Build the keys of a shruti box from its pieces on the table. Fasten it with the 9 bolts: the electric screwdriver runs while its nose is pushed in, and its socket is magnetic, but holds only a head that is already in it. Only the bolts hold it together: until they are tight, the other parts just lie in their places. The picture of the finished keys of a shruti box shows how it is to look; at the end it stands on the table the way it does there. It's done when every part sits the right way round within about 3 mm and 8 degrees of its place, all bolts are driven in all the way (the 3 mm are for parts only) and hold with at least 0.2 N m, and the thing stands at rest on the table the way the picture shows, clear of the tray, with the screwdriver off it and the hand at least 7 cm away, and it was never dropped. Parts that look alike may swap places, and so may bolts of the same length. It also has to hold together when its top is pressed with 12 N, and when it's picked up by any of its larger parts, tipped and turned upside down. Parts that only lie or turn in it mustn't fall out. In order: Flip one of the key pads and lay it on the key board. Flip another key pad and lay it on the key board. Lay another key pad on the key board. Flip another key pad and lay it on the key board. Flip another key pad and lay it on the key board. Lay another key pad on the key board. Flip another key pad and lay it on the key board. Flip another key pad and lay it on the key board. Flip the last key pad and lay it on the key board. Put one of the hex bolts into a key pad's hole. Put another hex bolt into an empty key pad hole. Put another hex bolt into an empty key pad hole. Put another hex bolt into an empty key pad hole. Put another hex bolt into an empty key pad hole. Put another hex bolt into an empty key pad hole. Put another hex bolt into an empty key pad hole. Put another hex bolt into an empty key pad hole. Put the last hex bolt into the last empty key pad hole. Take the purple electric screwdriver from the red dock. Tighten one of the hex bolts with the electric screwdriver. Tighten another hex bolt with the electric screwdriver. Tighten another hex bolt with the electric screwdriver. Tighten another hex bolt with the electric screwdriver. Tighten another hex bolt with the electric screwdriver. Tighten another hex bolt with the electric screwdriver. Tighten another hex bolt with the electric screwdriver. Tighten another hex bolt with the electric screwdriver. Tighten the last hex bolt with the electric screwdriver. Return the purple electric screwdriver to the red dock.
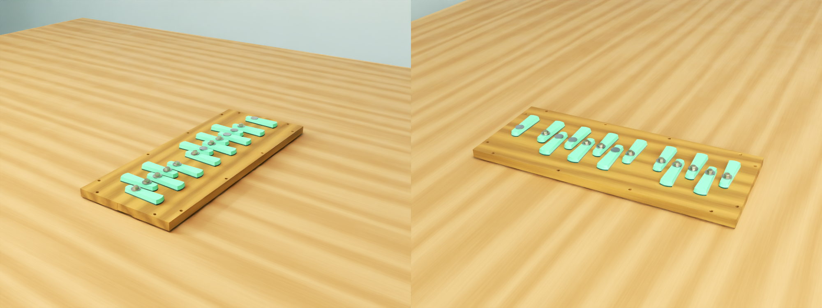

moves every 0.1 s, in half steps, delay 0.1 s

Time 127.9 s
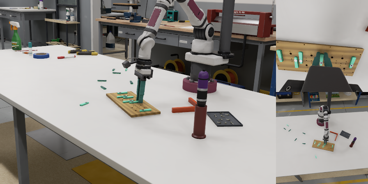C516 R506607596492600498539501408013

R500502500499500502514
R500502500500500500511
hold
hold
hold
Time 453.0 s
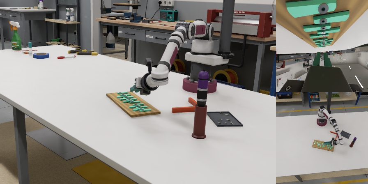C516 R500594597463543582407480469011

R555484466460528540500
R557486467458528536500
R557490470458530536500
R560494473458534536500
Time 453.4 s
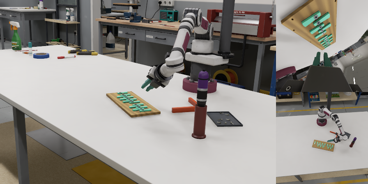C516 R512590590462555574415447497011

R564498471459538535500
R567500467460540530500
R567502467461540529500
R567506467461542526500
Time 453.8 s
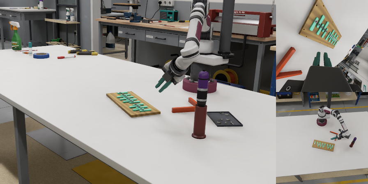C516 R528589583463569563440431540011

R565510469462544524500
R565512469462548524500
R567512467463550523500
R569512467464552521500
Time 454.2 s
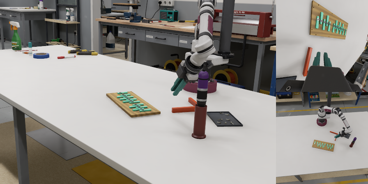C516 R542590576467579552472439574011

R569514467465552517500
R571514465466552515500
R573514459468554513500
R572512457467556511500
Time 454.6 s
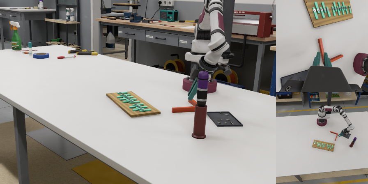C516 R558593569474587542513460591011

R574514458470558507500
R574516460472558504500
R571516461473558503500
R570518460473556503500
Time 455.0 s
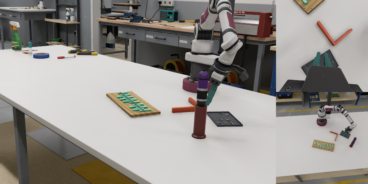C516 R574596560483594531553482583011

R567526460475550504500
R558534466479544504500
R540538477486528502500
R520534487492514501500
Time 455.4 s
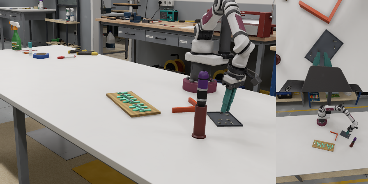C516 R588602553489597519581497559011

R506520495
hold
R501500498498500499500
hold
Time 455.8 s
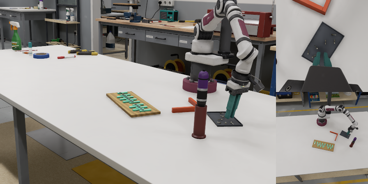C516 R591606551490598517585500553011

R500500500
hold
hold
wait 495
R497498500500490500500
